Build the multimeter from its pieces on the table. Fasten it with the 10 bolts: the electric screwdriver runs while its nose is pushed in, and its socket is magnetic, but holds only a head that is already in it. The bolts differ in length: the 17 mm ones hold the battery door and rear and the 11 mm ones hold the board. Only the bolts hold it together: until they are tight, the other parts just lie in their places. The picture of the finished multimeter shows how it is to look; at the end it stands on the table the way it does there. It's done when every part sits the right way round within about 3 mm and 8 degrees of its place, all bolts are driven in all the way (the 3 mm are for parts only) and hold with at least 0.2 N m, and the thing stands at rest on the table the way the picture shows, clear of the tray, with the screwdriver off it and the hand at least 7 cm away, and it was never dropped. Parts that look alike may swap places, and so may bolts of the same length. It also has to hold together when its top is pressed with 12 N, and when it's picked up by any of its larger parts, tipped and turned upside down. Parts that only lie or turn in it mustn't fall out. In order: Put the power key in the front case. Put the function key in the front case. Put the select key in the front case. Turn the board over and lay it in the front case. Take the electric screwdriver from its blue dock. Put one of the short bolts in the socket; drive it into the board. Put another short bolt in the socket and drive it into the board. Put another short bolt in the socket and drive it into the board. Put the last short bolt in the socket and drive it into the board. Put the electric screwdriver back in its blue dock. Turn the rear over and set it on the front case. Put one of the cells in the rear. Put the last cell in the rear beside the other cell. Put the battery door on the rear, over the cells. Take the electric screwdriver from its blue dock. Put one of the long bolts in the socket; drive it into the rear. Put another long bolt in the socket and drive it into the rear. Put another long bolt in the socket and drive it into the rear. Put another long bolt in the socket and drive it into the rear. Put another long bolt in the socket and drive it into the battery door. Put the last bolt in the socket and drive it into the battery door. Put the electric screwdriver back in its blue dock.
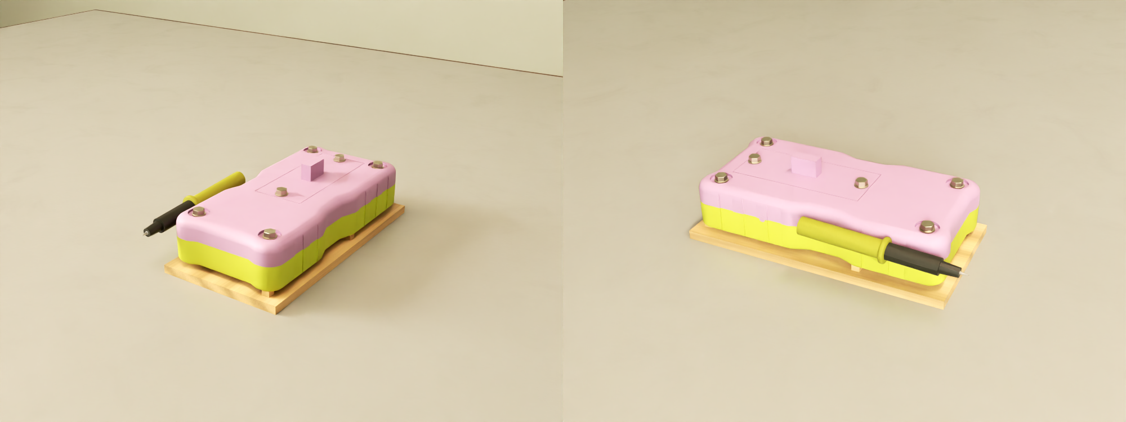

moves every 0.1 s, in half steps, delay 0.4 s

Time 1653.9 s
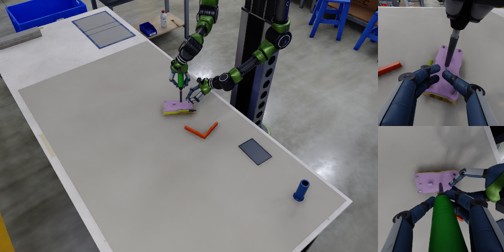C546 R491762583502600500599498512015t500483645i512515646m488517646e530704668 L503786582421556474469500595004t500511645i512490646m488490646e616706610

hold
hold
hold
hold
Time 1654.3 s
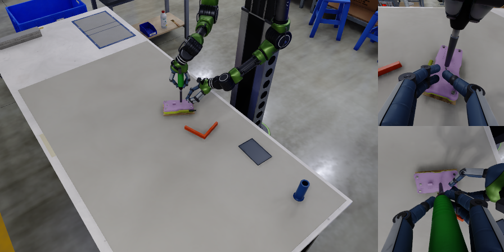C546 R491762583502600500599498512015t500483645i512515646m488517646e530704668 L502786582421556474469500595004t500511645i512490646m488490646e616706610

hold
R500498503
R499498502
hold
hold
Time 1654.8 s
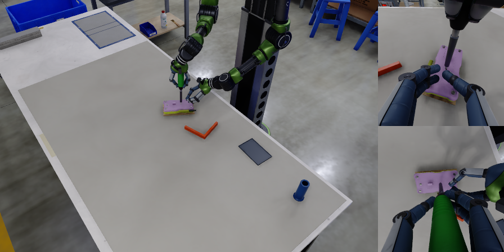C546 R491762583502600500599498512015t500483645i512515646m488517646e530704668 L503786582421556474469500595004t500511645i512490646m488490646e616706610

R500500500
R501500498
R503498500i500486495
hold
R504498501
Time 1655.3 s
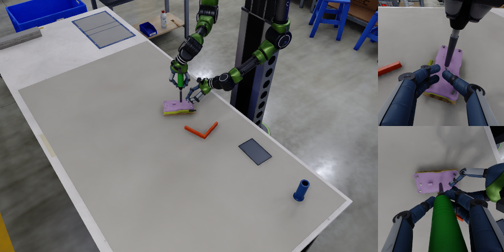C546 R491762583502600500599498512015t500483645i512515646m488517646e530704668 L503786582421556474469500595004t500511645i512490646m488490646e616706610

R504500501
hold
R503500502
R503498505
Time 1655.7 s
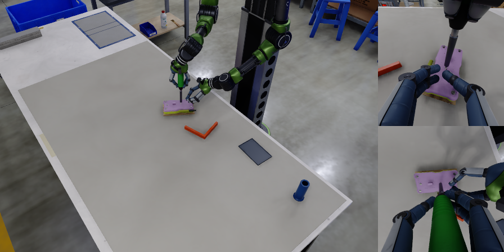C546 R491762582502600500599498512015t500483645i512515646m488517646e530704667 L502786582421556474469500595004t500511645i512490646m488490646e616706610

hold
R502500504
R500500503t500521490
R499498504t500521491
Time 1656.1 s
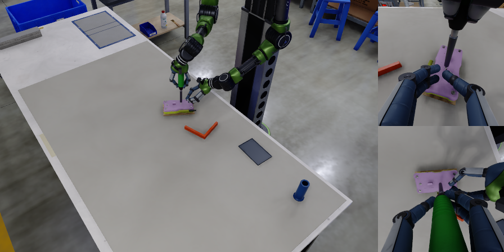C546 R491762582502600500599498512015t500483645i512515646m488517646e530704668 L502786582421556474469500595004t500511645i512490646m488490646e616706610

hold
R499496504
R499498502
R499500502
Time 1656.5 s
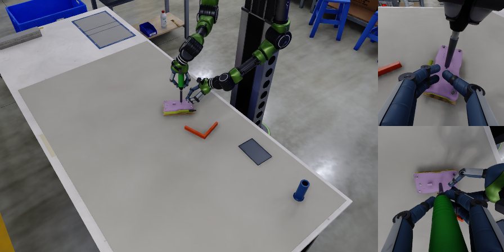C546 R491762583502600500599498512016t500483645i512515646m488517646e530704668 L502786582421556474469500595004t500511645i512490646m488490646e616707610

R499500502
R499500502
R499500502
R498500499
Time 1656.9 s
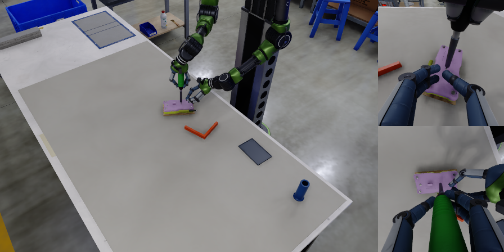C546 R491762583502600500599498512016t500483645i512515646m488517646e530704668 L503786582421556474469500595004t500511645i512490646m488490646e616706610

hold
R500500500
R500500500m500478490
R501500498i500487495
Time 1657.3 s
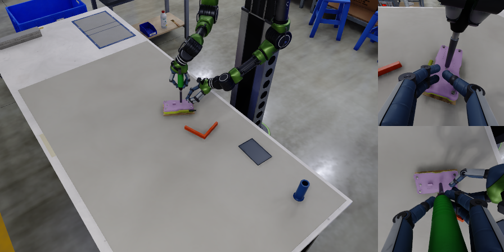C546 R491763583503600500599497512016t500483645i512515646m488517646e530704668 L503786582421556474469500595004t500511645i512490646m488490646e616706610

hold
R503498500
R503500500
R504500501
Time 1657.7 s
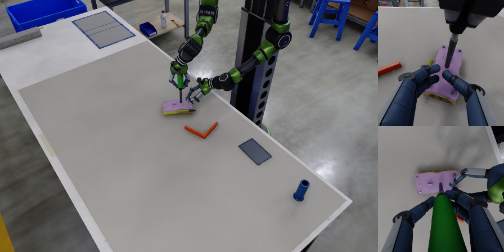C546 R491764583503600500599497512016t500483645i512515646m488517646e530704667 L503786582421556474469500595004t500511645i512490646m488490646e616706610

hold
R502500504
hold
R502500504
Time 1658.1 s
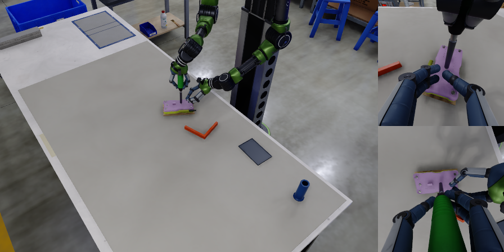C546 R491764582502600500599498512016t500483645i512515646m488517646e530704667 L502786582421556474469500595004t500511645i512490646m488490646e616706610

hold
hold
hold
hold
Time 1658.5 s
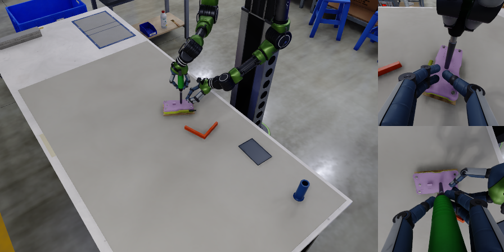C546 R491764582502600500599498512016t500483645i512515646m488517646e530704668 L502786582421556474469500595004t500511645i512490646m488490646e616706610

hold
R500500503
R500506503
R500514503
R503522502
hold
R502512504
R502510504i500486495
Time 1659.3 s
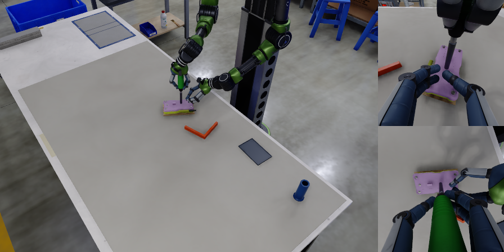C546 R491765582502600500599498512016t500483645i512515646m488517646e530704668 L503786582421556474469500595004t500511645i512490646m488490646e616706610

hold
hold
hold
R502510504
